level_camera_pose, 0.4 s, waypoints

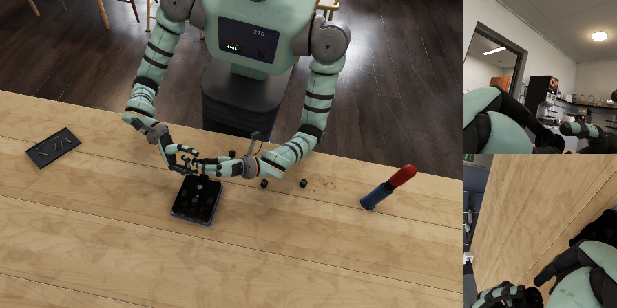R -53 597 356, 93 -21 -32, -2 80 -60, 21, tips 13 16 104, 13 63 106, 5 36 62. L -41 593 352, -93 23 27, 36 56 75, 3, tips 13 -28 104, 13 -51 105, 6 -37 53. Base. Camera 1554, 6 84 54, 100 -7 0
R487649339593479468498580440021t500500500i500500500m500500500 L490648338407523527536556575003t500500500i500500500m500500500 B500500500

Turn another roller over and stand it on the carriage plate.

R475652343593479468498580440021m500500499 L496650335409534523539552576000t501491497i502509497
